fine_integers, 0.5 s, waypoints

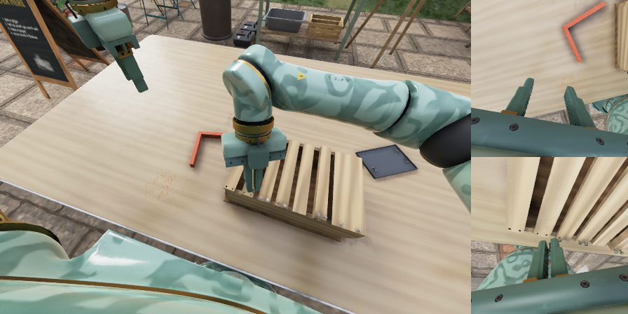R 352 33 117, -36 -17 -92, 47 -88 -2, 6. L 452 331 245, -1 0 -100, -50 -86 1, 49. Base. Head 18 57. Camera 196 22 461, 52 17 -84, 31 -95 0
35164,3276,11705,29067,7336,-6110,602,45155,33058,24537,30291,-8167,-88,4891,0,0,0,3132,9932

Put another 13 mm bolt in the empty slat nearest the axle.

35117,3615,10396,29097,7329,-6141,498,45151,33052,24538,30285,-8165,-84,4891,2,26,1,3127,9931
